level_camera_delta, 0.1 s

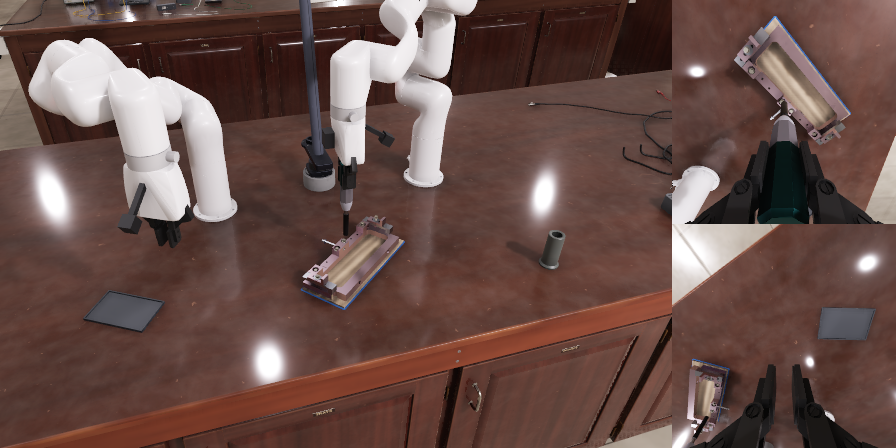R -318 569 777, 0 100 0, -97 0 24, 16. L 22 599 1041, -1 100 0, 24 0 -97, 29. Camera 839, 0 58 82, 100 0 0

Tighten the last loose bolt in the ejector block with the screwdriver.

R500500500 L504509505500500500471
